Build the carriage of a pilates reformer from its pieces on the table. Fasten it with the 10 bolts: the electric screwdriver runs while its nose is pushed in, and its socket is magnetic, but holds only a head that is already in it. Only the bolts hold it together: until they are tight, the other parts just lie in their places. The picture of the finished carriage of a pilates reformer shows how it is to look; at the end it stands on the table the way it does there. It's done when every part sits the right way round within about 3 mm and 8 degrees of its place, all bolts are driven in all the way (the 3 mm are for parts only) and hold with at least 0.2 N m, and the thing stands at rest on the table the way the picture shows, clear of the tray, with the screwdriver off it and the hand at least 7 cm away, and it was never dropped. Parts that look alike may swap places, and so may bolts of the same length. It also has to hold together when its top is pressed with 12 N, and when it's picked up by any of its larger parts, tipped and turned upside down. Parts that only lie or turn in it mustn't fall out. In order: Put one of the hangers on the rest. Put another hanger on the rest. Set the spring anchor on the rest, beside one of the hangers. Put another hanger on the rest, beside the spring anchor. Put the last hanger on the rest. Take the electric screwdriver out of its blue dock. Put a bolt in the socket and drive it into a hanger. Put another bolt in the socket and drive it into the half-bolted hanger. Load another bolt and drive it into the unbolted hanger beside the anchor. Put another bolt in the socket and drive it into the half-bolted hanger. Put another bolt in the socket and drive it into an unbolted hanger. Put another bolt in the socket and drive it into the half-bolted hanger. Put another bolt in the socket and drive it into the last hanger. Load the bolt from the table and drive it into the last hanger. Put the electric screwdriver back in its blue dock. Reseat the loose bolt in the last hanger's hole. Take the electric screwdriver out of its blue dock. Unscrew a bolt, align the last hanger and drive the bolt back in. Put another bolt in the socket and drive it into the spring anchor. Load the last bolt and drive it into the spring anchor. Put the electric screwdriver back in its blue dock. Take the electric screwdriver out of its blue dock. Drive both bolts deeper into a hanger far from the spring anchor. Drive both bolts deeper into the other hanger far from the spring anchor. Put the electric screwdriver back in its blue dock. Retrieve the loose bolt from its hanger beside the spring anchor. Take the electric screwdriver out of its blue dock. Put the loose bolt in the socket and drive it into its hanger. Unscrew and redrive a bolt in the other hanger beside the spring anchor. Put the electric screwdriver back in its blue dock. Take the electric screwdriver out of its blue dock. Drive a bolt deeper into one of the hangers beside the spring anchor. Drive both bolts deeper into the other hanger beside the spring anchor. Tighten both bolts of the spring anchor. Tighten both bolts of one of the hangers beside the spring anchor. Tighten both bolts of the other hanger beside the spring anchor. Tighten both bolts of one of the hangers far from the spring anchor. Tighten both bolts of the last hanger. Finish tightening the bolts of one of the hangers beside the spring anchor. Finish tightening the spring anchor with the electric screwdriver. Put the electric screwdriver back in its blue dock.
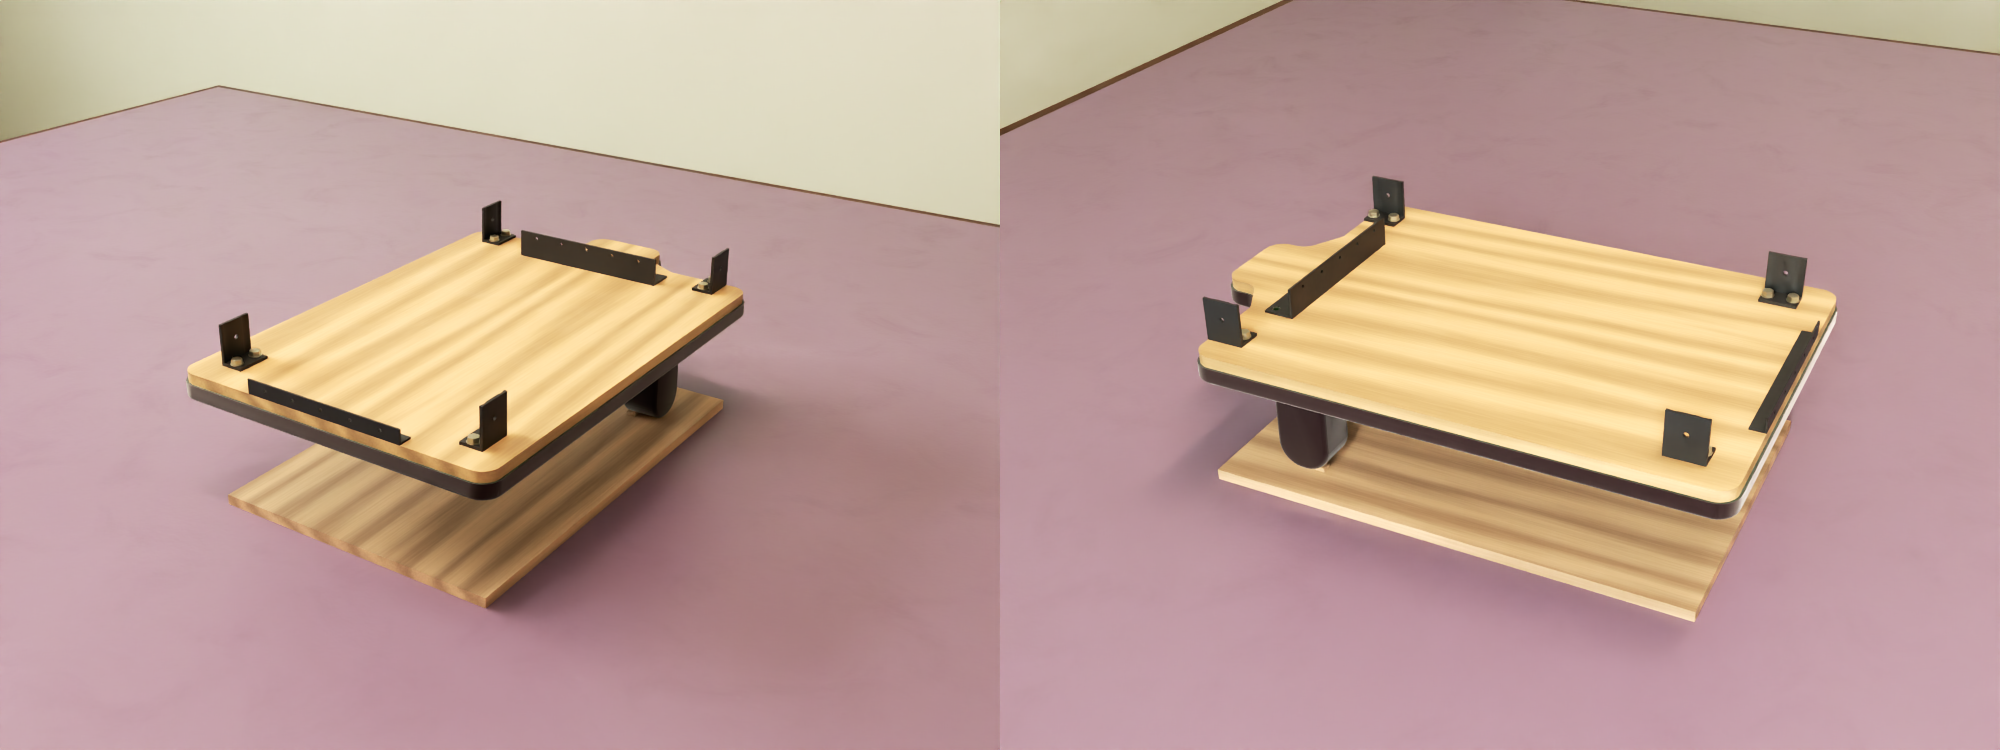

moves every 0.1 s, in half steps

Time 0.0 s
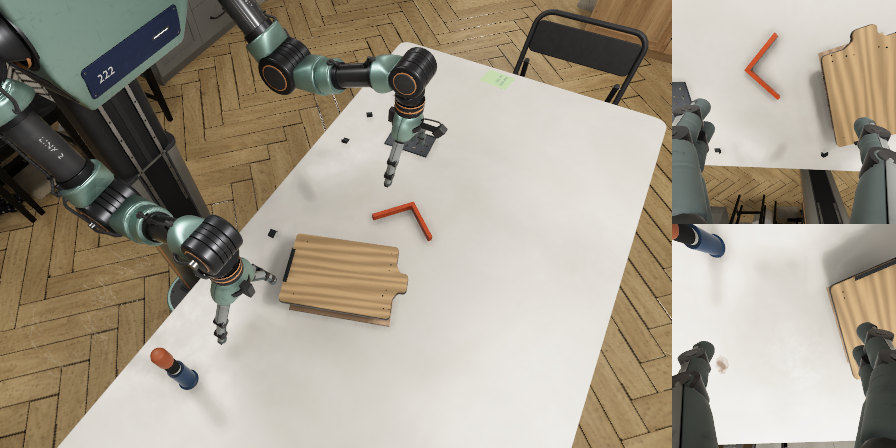C556 R446703339499600501552500585126t500425646i512574647m488574647e383670379 L530693424500600501448501415126t500575645i512426647m488426647e464657463

R498498501 L498498501
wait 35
L497498502t500497500i500504500m500504500
L496506508500506500500t500488500i500512500m500512500
L496518515500512500500t500488500i500512500m500512500
L493538528498524501500t500490500i500511500m500511500
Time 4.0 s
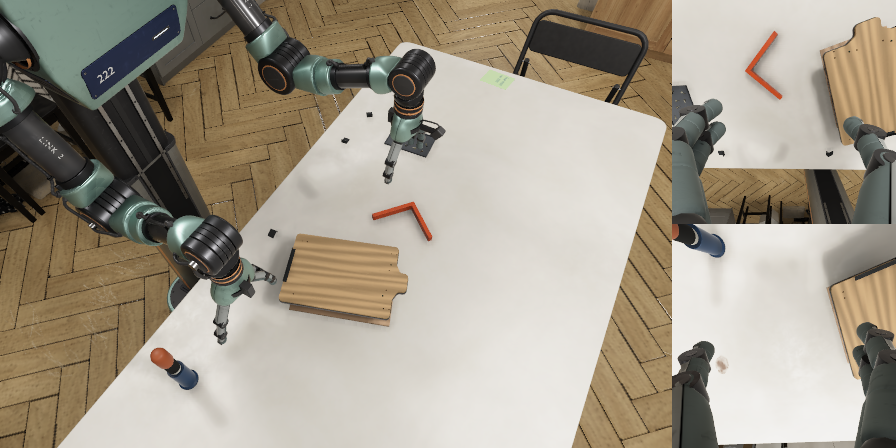C556 R446703339499600501552500585126t500425646i512574647m488574647e383670379 L530696426500600501443501418109t500564646i512438647m488438647e464658465

L491556542498534501500t500493500i500511500m500511500
L489572556498544501500t500494500i500511500m500511500
L488580564497550502500t500494500i500511500m500511500
L482584573497556502500t500494500i500511500m500511500
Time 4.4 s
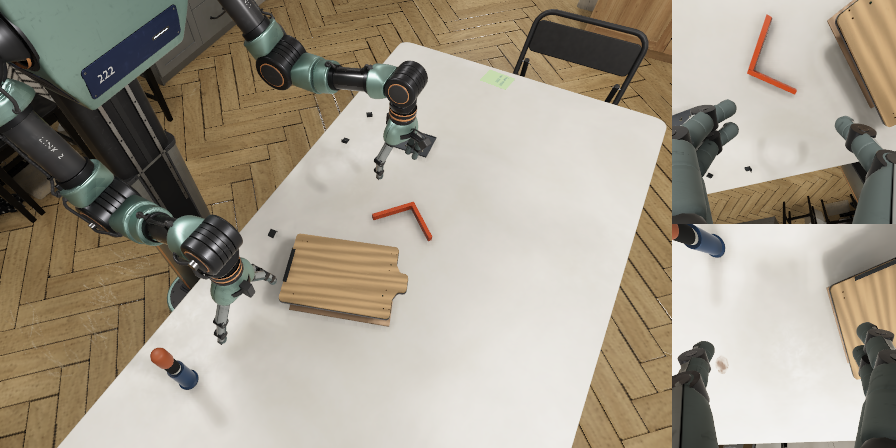C556 R446703339499600501552500585126t500425646i512574647m488574647e383670379 L528711437498600500420499440089t500556646i512450647m488450647e460662475

L478580578496556501500t500493500i500511500m500511500
L475578581497558500500t500492500i500511500m500511500
L474576579497556500500t500491500i500512500m500512500
L471574581497558500500t500491500i500512500m500512500
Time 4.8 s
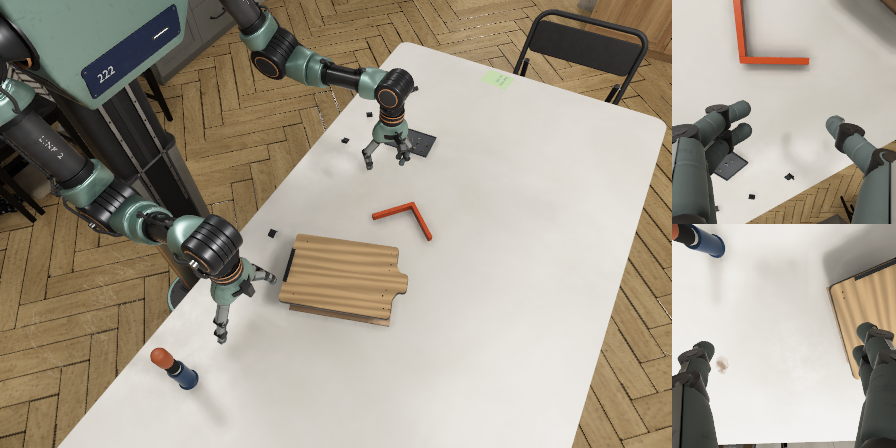C556 R446703339499600501552500585126t500425646i512574647m488574647e383670379 L523728453498600499403497477066t500547646i512464647m488464647e455666490

L469568580497556500500t500491500i500512500m500512500
L467562584496556498500t500491500i500513500m500513500
L464558586496558498500t500489500i500511500m500511500
L464554589499558498500t500488500i500506500m500506500
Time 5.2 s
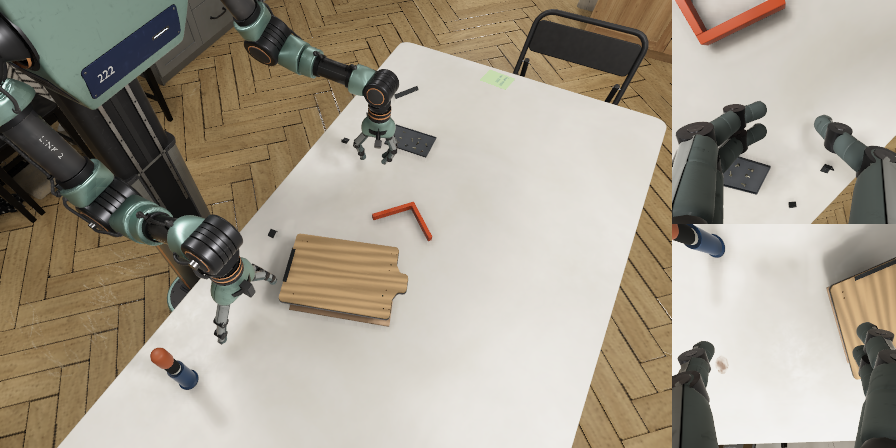C556 R446703339499600501552500585126t500425646i512574647m488574647e383670379 L517741470498600498402498517041t500535646i512478647m488478647e449667504

L463552595499560498500t500487500i500504500m500504500
L461546596498562497500
L460540597498562497500t500493498i500507498m500507498
L460536597500562497500t500485494i500513495m500513495
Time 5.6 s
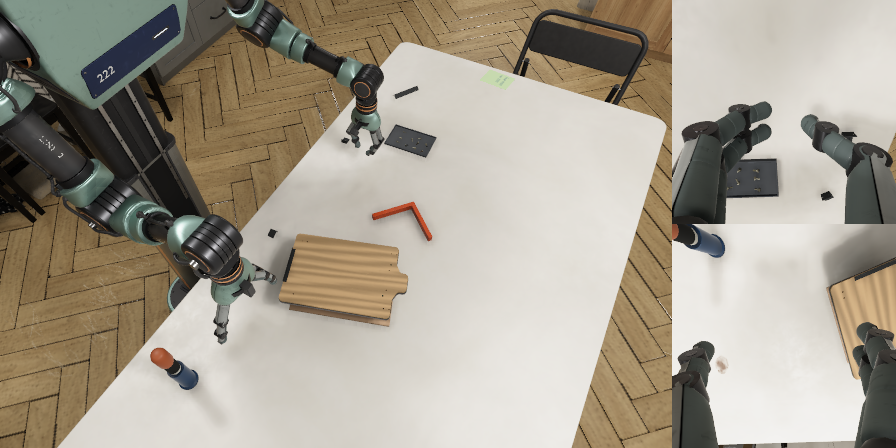C556 R446703339499600501552500585126t500425646i512574647m488574647e383670379 L509750490498600497418500557024t500523645i512483646m488483646e443664519

L461530599500562497500t500497500i500499500m500499500
L456526602500566497500
L456522602500568497500
L462516593500562497500
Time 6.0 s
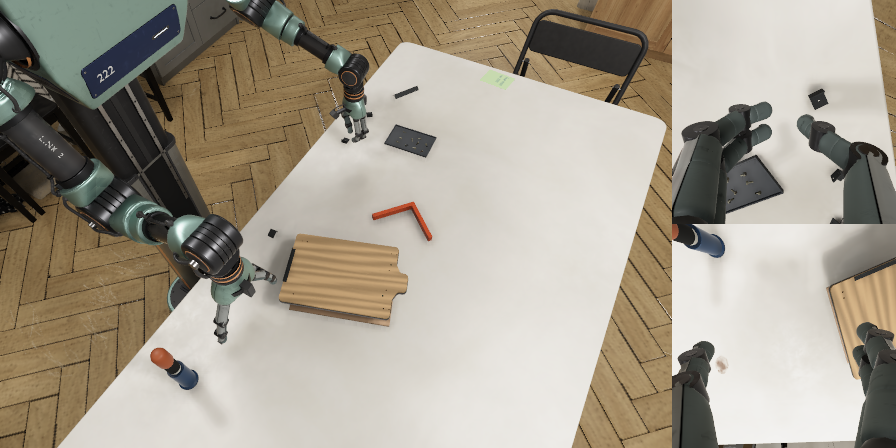C556 R446703339499600501552500585126t500425646i512574647m488574647e383670379 L501756510499600499452501588023t500521646i512481646m488481646e438658533

L469510583502554496500
L477504559502540496500
L483502537500526497500
L490498517500514500500
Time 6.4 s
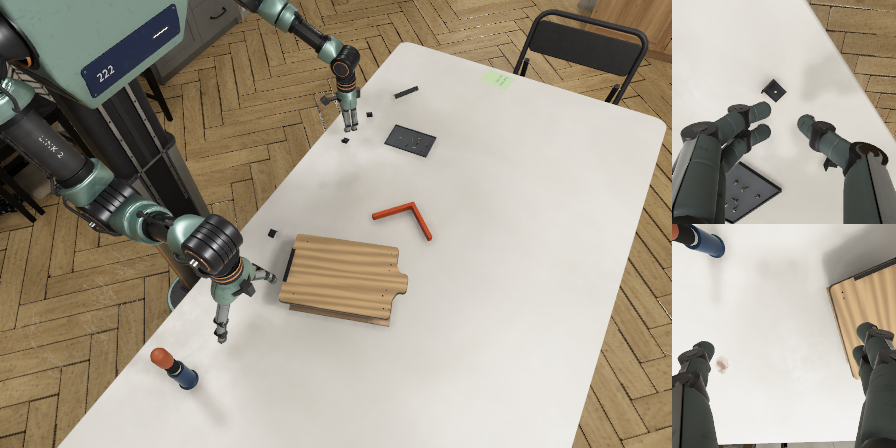C556 R446703339499600501552500585126t500425646i512574647m488574647e383670379 L497757522501600499476501597024t500521646i512480647m488480647e435653540

L495498506
hold
hold
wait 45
L499500498
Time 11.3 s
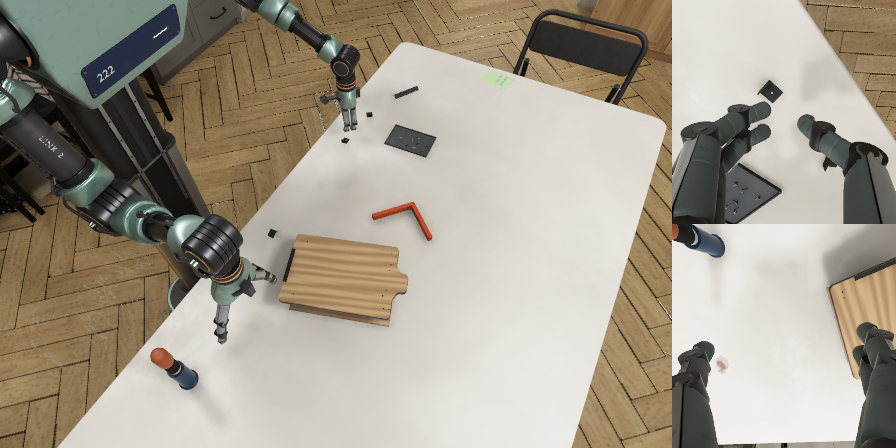C556 R446703339499600501552500585126t500425646i512574647m488574647e383670379 L497757522500600499477501597024t500521646i512480647m488480647e435652541

L498506497502504499500
L496512495500510497500
L495520494499514498500
L495524494500514500500
